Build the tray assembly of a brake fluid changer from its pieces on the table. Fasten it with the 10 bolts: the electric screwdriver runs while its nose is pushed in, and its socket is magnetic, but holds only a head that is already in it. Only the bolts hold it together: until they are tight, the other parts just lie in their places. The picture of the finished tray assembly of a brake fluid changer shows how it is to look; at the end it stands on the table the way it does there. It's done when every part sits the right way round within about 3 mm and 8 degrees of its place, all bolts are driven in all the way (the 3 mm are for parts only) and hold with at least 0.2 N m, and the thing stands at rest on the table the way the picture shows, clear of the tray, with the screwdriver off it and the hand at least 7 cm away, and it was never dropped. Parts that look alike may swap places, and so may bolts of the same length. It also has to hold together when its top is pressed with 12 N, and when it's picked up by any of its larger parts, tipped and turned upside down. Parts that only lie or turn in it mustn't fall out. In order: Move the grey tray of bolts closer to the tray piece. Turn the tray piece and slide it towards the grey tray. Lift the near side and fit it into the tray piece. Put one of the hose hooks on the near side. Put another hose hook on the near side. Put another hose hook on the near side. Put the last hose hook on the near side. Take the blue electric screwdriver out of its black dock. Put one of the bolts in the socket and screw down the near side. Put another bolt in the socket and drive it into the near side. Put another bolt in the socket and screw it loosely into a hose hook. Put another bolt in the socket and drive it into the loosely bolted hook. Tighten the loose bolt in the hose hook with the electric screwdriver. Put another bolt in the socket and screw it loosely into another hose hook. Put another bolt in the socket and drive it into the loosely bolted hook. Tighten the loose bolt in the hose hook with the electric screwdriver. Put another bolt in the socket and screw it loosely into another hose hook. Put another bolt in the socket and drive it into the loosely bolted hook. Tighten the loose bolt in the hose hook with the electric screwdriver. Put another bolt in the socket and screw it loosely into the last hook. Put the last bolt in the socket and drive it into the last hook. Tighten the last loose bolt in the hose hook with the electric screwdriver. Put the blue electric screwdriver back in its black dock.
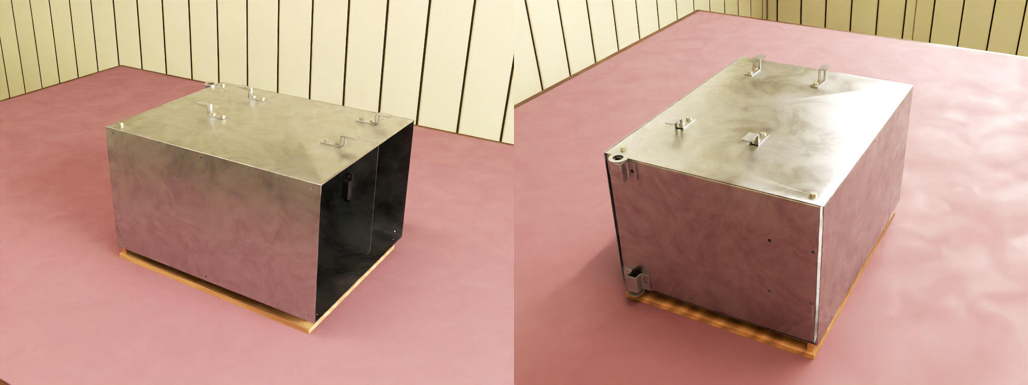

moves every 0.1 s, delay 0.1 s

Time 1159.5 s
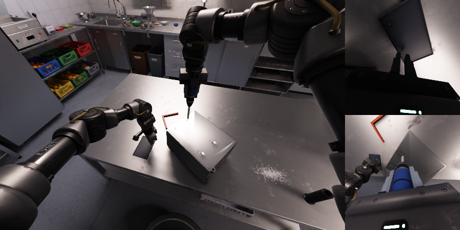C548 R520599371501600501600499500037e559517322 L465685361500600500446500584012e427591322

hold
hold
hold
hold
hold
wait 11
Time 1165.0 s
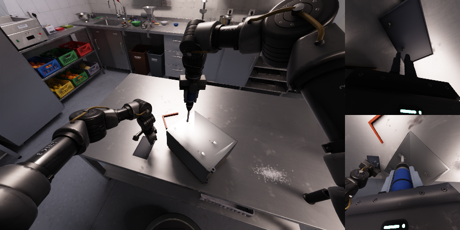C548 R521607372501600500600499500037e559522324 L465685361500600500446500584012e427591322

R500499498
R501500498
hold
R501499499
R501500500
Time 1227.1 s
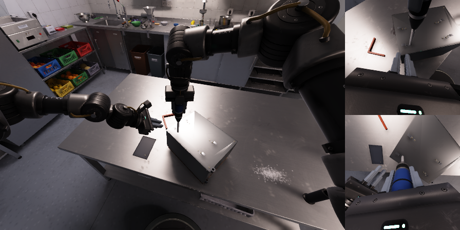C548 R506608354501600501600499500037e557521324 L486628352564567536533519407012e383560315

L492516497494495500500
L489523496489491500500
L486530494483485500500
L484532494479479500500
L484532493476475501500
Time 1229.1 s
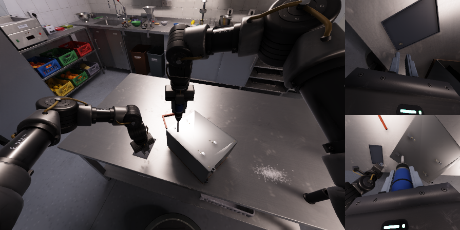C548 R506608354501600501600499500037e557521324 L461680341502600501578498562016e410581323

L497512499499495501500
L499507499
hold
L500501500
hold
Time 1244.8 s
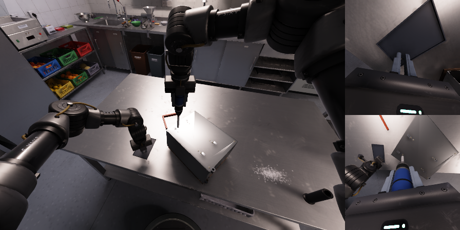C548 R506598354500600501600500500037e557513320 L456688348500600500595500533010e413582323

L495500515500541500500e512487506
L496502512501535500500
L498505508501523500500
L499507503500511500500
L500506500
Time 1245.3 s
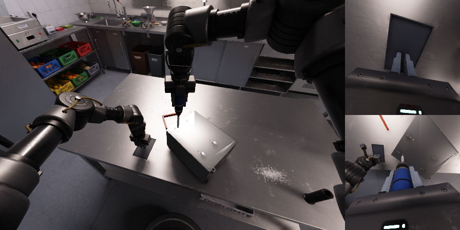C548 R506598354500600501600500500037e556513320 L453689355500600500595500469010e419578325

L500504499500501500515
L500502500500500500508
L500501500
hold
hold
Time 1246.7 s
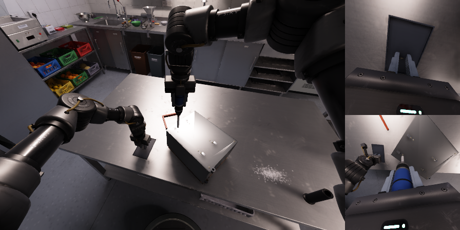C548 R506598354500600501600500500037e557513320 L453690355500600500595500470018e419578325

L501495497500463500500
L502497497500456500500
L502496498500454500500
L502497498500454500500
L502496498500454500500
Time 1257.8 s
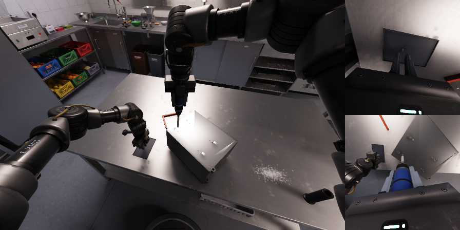C548 R506597354500600501600500500037e557512320 L455685353500600500534500594012e412586321

L500506499500499500500
L499510498500498501500
L499511499500498501500
L500510499
L500508500
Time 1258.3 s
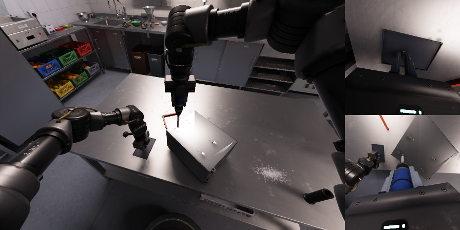C548 R506597354500600501600500500037e557512320 L455689353500600500532500595012e414589321

L500505499
L500503499
hold
L500500500
L500500500500499500494
hold
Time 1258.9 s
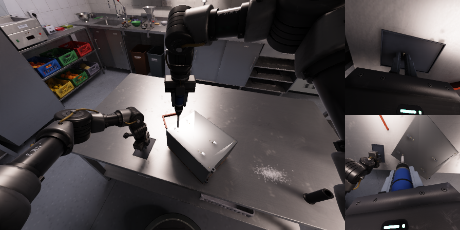C548 R506597354500600501600500500037e557512320 L455691353500600500532500595012e415590320

hold
hold
hold
hold
L500500500500500500495
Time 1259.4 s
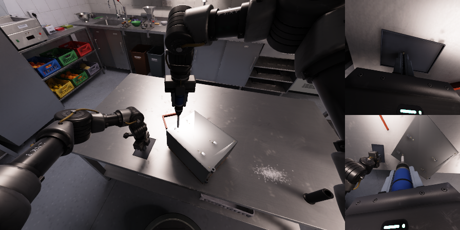C548 R506597354500600501600500500037e556512320 L455691353500600500531500595003e415590320

hold
hold
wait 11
L500499499
L501496499500501499500
R501497500 L502491500501503499500
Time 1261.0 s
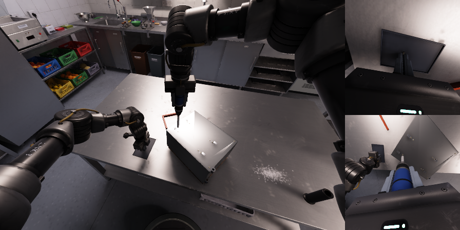C548 R506597354500600501600500500037e556512320 L455691353500600500531500595002e414590320

R501494499500500502500 L503482500502507498500
R501492499500500503500 L505475499503513497500
R502491499500500504500 L508469500504521495500
R502490499500500505500 L511466500506528493500
R502489499500500506500 L511467500508532493500e477475500
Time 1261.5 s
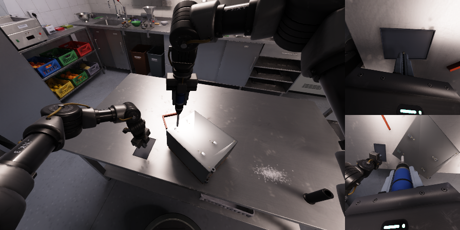C548 R507594354495600501600505500037e561511320 L458678353508600505556491582002e406582321

R502488498500500508500 L511470499509534493500
R503486498500500509500 L512472499511535493500
R504485498500500511500 L512474500512536494500
R504486498500500511500 L513475500514536494500
R505487498500500512500 L513476500515536495500
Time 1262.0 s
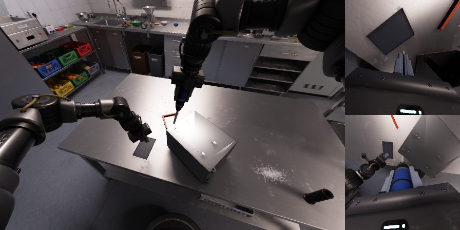C548 R508589354479598501598521500037e576512319 L464664353525596515591472531002e396573320

R504488498500500512500 L513475500517536496500
R504489497500500512500 L513475500519536496500e483487494
R503492496499500511500e529507496 L514475500521535497500
R503494496499500510500 L514476499522534498500
R502495497500500509500 L515475500522533499500
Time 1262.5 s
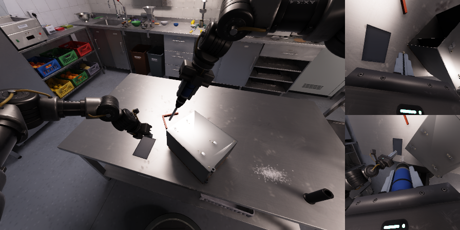C548 R510585352462592500592538500037e588515318 L470653353541588524589467469002e389568317

R502497498500500508500 L514476500523531499500
R501498498500500506500 L515474500524530500500
R500500498500500504500 L516473499525529500500
R499500498500500503500 L517470499525527501500
R499501498500500502500 L518469498524525501500
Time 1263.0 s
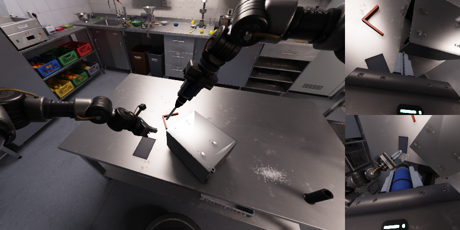C548 R510584352452588501588548500037e597519317 L478640353556576532558491419002e383564314

R499501499 L518470498521521502500
R500501500500500501500 L516474498516515501500e501488502
R500500500 L513479499510509501500
L508485499505505500500
L505490499
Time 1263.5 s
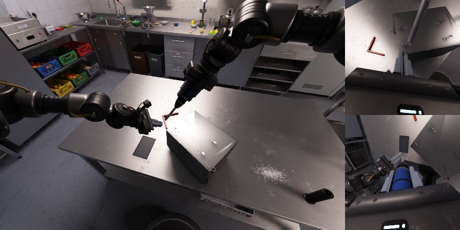C548 R510585351450587500587550500037e598521317 L486627352564568536534518407002e383559315

L503495500
R499499499 L501497500
L501498500
hold
hold
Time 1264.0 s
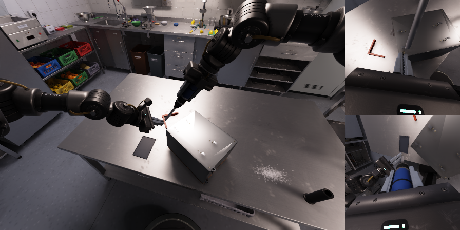C548 R510585351450587500587550500037e598521317 L487625352565567536533518407002e383557315

hold
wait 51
R500499500
R499500501
R498502502
R496504503
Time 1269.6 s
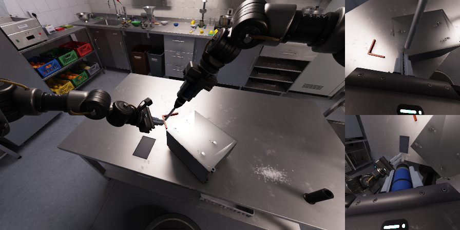C548 R509585352450587500587550500037e598521317 L487625352565567536533518407002e383557315

R496505502
R496506501
R497505500 L500499499
R497505499
R497504499
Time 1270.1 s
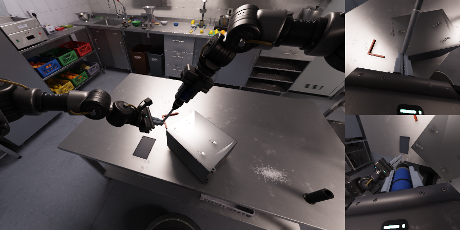C548 R507589353450587500587550500037e596523319 L487625352565567536533518407002e383557315

R497505499
R497505499
R497505499
hold
hold
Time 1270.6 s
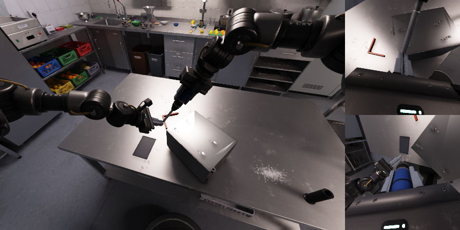C548 R507590353451587500587549500037e595524319 L486626352564568536533518407002e384557315

hold
hold
hold
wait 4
L502497500501500499514
R499501500 L502497500501500499511
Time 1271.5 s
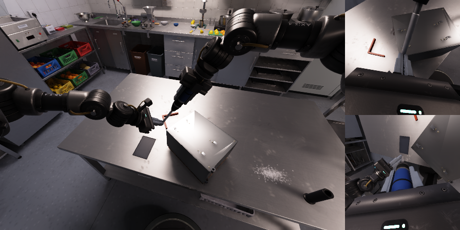C548 R506590353450587500587550500037e595524320 L486625352564568536533518407001e384557315

R499500500
R500499499
R500498498
R501497498
R501496499
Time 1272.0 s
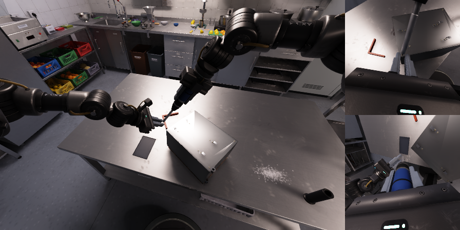C548 R507590353451587501587549500037e595524319 L487625352565567536533519407012e384557315

hold
hold
hold
R501497499 L499501499
R502495499 L496503499
R503493500 L491506499
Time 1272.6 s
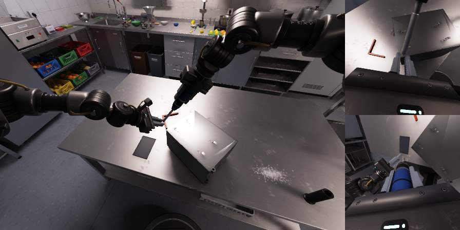C548 R507589353450587500587550500037e596523319 L486625352565567536533519407012e383558315

R502492501500500497500 L481509498
R500493502500500494500 L470510497
R494499503500500488500 L459507497
R491505505501500483500 L452502497
R490511504501500479500 L449498496
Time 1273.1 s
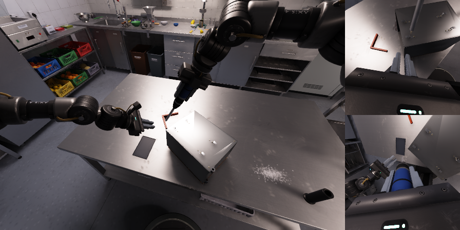C548 R506588354464593500593536500037e584517320 L470629351565567537533519407012e370560305

R492514503500500478500 L449496496e467491466
R495517502500500479500 L450494496
R498517502501500482500 L451493496
R500517501501500486500e458503496 L451494495
R500510501500500491500 L451491496e477493465
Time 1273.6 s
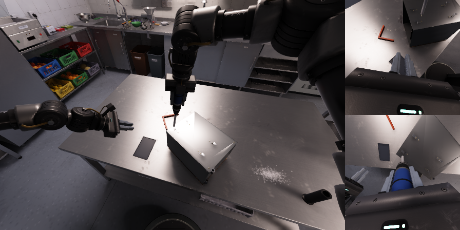C548 R504598356495600501600505500037e561514321 L448629350565567537533519407012e358559291

R500505500500500496500 L452491496
R500501500 L452490496
L452492495
R501499500 L452490496
L451490496
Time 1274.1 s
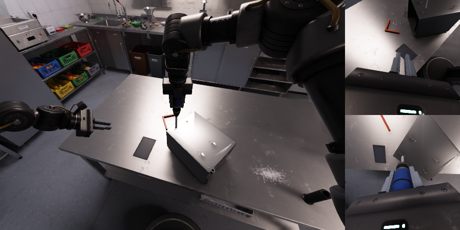C548 R504601356500600501600500500037e553515321 L423624348565567537533519407012e347556273

L451491496
L450490496
L451490495
L455490496
L460491496
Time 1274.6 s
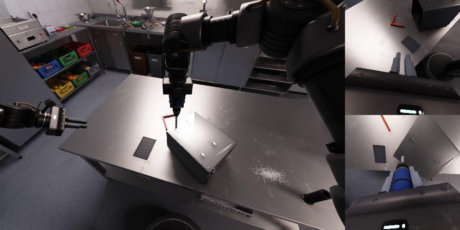C548 R504601356500600501600500500037e554515321 L396619346565567537533519408012e342555258

L470493497
L481495498
L491497499
hold
hold
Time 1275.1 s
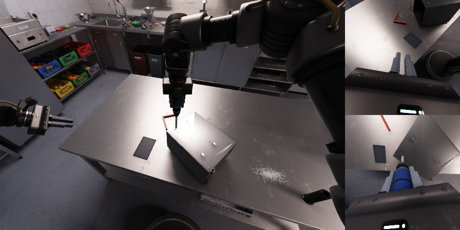C548 R504601356500600501600500500037e554515321 L386617345565567537533519407012e342554256

hold
hold
hold
hold
hold
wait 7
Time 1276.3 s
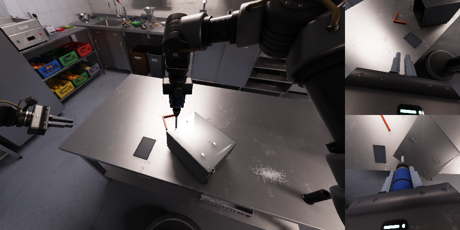C548 R504601356500600501600500500037e554515321 L386617345565567537533519407012e341554256

hold
hold
hold
hold
hold
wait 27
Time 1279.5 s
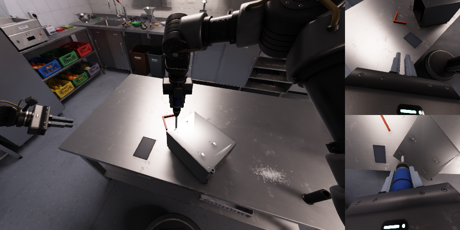C548 R504601356500600501600500500037e554515321 L386617345565567537533519407012e341554256

hold
hold
hold
hold
hold
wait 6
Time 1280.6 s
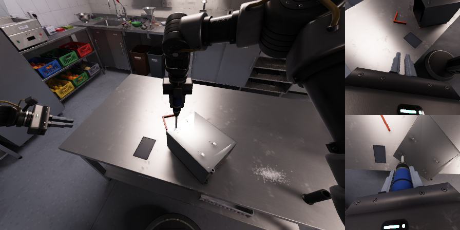C548 R504601356500600501600500500037e554515321 L386617345565567537533519407012e341554256

hold
hold
hold
hold
hold
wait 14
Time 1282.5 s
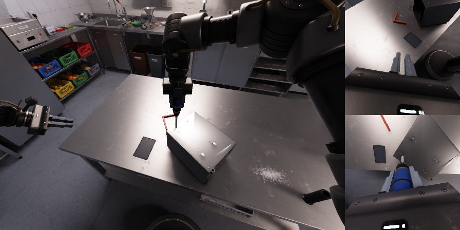C548 R504601356500600501600500500037e554515321 L386617345565567537533519407012e341554256

hold
hold
hold
hold
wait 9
R500499500
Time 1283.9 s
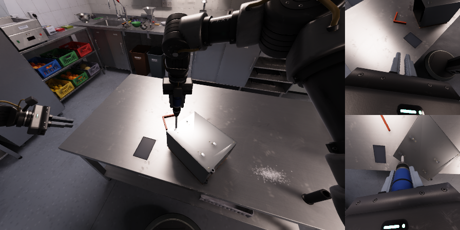C548 R504601356500600501600500500037e554515321 L386617345565567537533519407012e341554256

R500501500
R500505501
R501509502
R501511502
R501511501
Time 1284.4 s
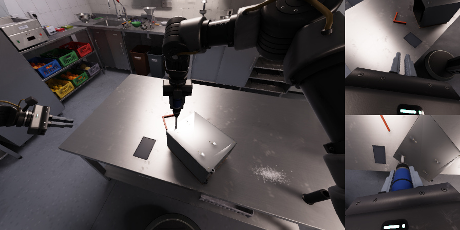C548 R504604357500600501600500500037e553517322 L386617345565567537533519407012e342554256

R500509499
R500506499
R500504499
hold
R500500499
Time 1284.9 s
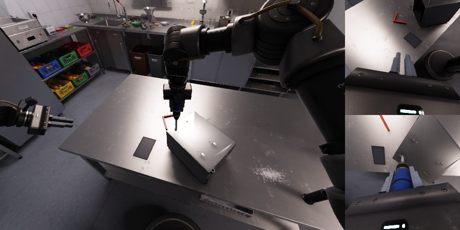C548 R504609357500600501600500500037e553520323 L386617345565567537533519407012e341554256

hold
hold
hold
hold
hold
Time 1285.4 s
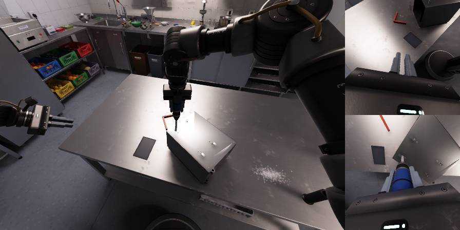C548 R504609357500600501600500500037e553520323 L386617345565567537533519407012e341554256

hold
R501499500
hold
R501499500
R501499500
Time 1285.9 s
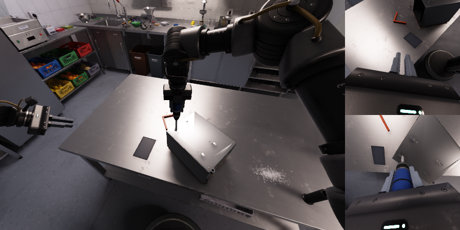C548 R504609357500600501600500500037e554520323 L386617345565567537533519407012e341554256

R501500500
R500500500
R499499500
R499499499
hold
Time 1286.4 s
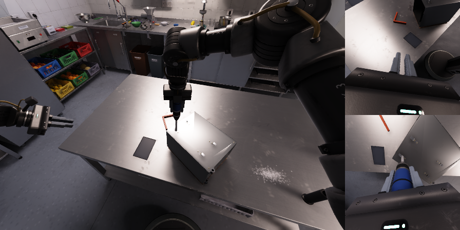C548 R504609357500600501600500500037e553521323 L386617345565567537533519407012e341554256

R500499498
R501499498
hold
R502500500
hold
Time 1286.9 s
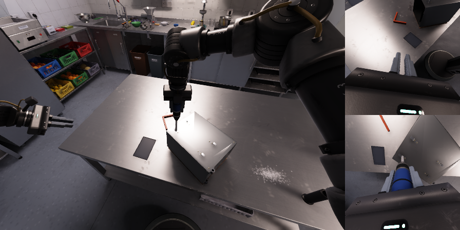C548 R504609357500600501600500500037e554521323 L386617345565567537533519407012e341554256

R501500500
R500499500
hold
hold
R500499499
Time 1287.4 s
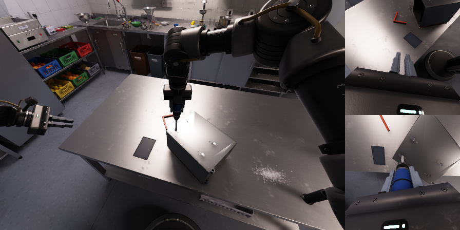C548 R504609357500600501600500500037e554521323 L386617345565567537533519407012e342554256

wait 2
Re503518507
hold
R500501500
R500502500
R500503499
